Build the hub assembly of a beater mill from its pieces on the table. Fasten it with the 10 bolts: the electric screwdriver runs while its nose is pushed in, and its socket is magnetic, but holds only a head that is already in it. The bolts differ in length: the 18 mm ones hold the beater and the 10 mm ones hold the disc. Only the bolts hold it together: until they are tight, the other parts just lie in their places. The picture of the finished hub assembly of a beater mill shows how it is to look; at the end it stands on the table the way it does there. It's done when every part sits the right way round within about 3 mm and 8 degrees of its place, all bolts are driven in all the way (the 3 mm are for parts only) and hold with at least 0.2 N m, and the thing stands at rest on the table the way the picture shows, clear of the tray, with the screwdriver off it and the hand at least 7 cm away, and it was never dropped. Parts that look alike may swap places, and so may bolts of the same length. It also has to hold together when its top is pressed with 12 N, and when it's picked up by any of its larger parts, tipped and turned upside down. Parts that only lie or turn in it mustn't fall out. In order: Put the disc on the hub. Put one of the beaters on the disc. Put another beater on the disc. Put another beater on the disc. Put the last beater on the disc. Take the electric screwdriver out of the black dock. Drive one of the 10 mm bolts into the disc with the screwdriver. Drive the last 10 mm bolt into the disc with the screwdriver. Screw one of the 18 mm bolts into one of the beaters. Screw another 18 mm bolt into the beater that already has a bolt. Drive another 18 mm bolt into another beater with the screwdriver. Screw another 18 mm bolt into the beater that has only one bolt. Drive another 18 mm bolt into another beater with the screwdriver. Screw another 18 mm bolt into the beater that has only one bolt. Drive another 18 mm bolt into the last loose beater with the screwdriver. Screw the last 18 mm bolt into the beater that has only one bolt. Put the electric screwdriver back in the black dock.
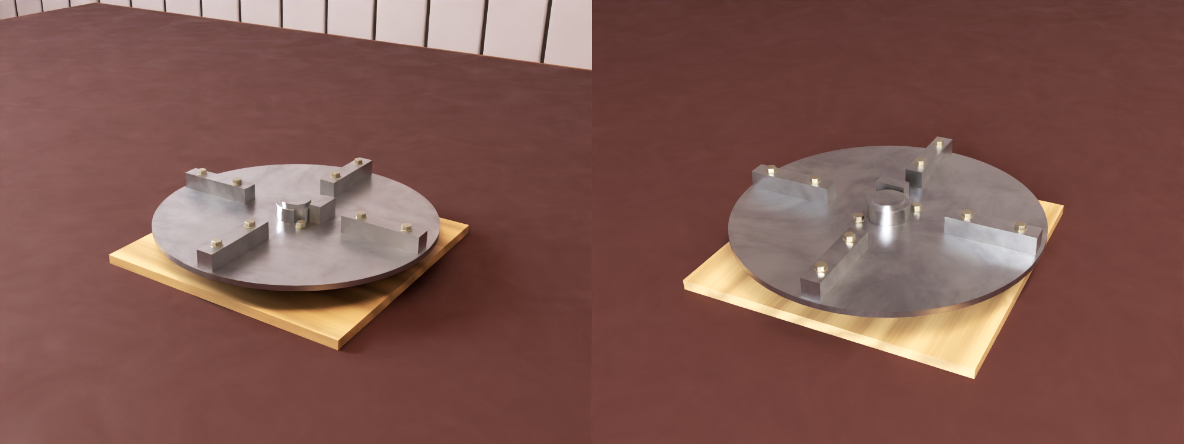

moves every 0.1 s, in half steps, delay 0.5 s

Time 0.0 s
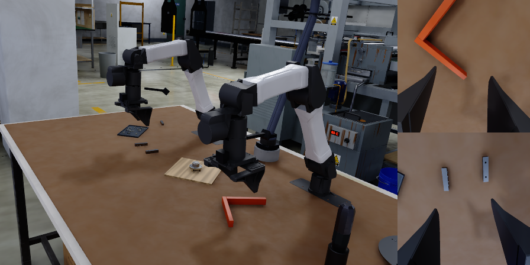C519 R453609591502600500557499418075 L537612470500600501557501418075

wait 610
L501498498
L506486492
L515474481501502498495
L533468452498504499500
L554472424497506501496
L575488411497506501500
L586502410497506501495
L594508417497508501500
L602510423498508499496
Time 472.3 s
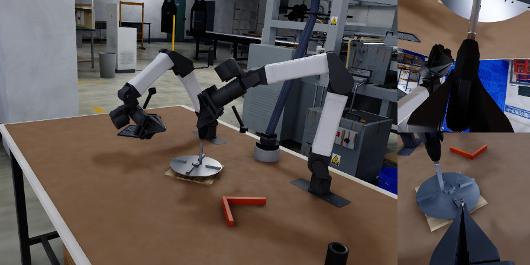C519 R476604561562534429431480431002 L506592551421556526470501405028

hold
hold
hold
hold
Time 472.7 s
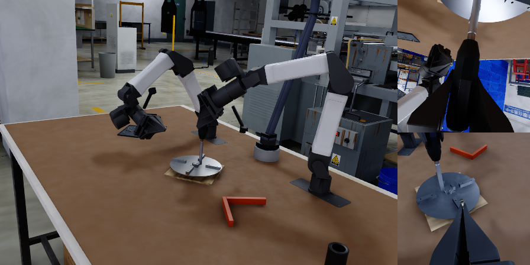C519 R476604561562534429431480431002 L506592551421556525470501404028

hold
hold
hold
hold
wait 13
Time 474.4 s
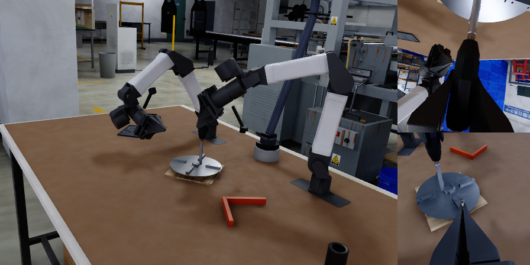C519 R476604561562534429431480431002 L506592551421556525470501404028

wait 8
L572622471
L550576474484500466500
L518512483492500489500
L498454492497500510500
L478404502504500527500
L469366506509500539500
L463338505513500548500
L466348504
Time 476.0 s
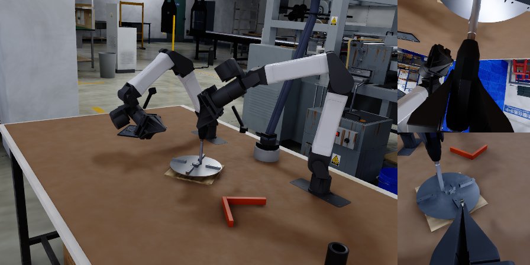C519 R476604561562534429431480431002 L506591550420555525471501404028

L476386503509500534500
L492456507503502511500
L506512514501502494500
L507494508499502493500
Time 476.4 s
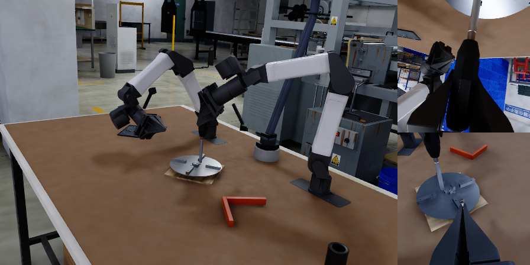C519 R476604561562534429431480431002 L504585551418551526470500405028

L497442501
L478386502507506524500
L456350515517516552500
L445346518520522572500
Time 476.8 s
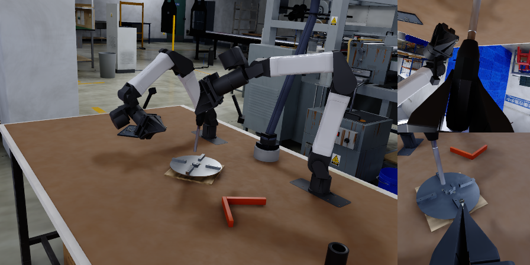C519 R476604561562534429431480431002 L504581552417549527470501405028

L442340519522526586500
L449366518518524582500
L459408517512520567500
L471444516509512548500
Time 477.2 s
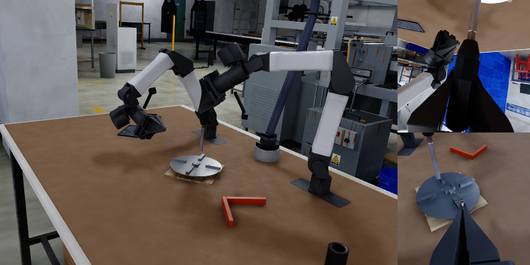C519 R476604561562534429431480431002 L504575552418548530466502406028

L479464518
L485472515
hold
hold
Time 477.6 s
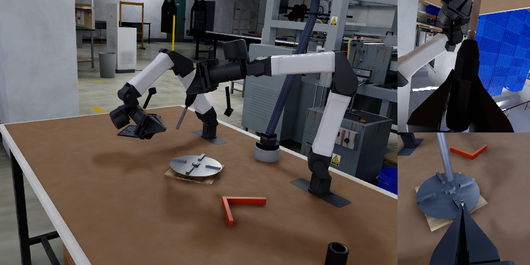C519 R476604561562534429431480431002 L495560555412513545454496411028

hold
hold
hold
hold
